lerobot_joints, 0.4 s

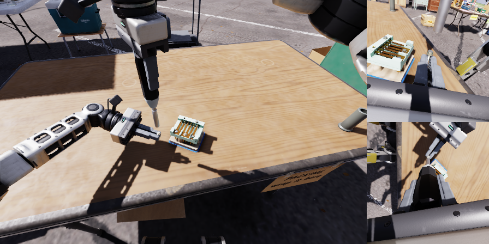R joints 105 0 -83 78 -76 100 -44, 405 72 310, 0 0 -100, 83 55 0, 33. L joints 37 39 -52 77 134 -77 82, 409 84 101, -26 -95 -17, -96 27 -1, 4. Torso joints 390. Base. Head 0 49. Camera 118 0 500, 66 0 -75, 0 -100 0
{"right_j1.pos": 105.4, "right_j2.pos": 0.2, "right_j3.pos": -83.1, "right_j4.pos": 78.1, "right_j5.pos": -76.3, "right_j6.pos": 99.6, "right_j7.pos": -43.6, "right_grip.pos": 30, "left_j1.pos": 36.8, "left_j2.pos": 38.8, "left_j3.pos": -51.6, "left_j4.pos": 76.7, "left_j5.pos": 134.1, "left_j6.pos": -76.8, "left_j7.pos": 82.0, "left_grip.pos": 3, "t1.pos": 389.7, "forward.pos": 0.0, "left.pos": 0.0, "turn_left.pos": 0.0, "pan.pos": -0.1, "tilt.pos": 49.0}

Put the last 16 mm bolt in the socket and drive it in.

{"right_j1.pos": 104.7, "right_j2.pos": 0.4, "right_j3.pos": -83.6, "right_j4.pos": 78.8, "right_j5.pos": -76.8, "right_j6.pos": 98.9, "right_j7.pos": -43.4, "right_grip.pos": 0, "left_j1.pos": 36.8, "left_j2.pos": 38.8, "left_j3.pos": -51.6, "left_j4.pos": 76.8, "left_j5.pos": 134.1, "left_j6.pos": -76.8, "left_j7.pos": 81.9, "left_grip.pos": 0, "t1.pos": 389.8, "forward.pos": 0.0, "left.pos": 0.0, "turn_left.pos": 0.0, "pan.pos": -0.2, "tilt.pos": 49.0}
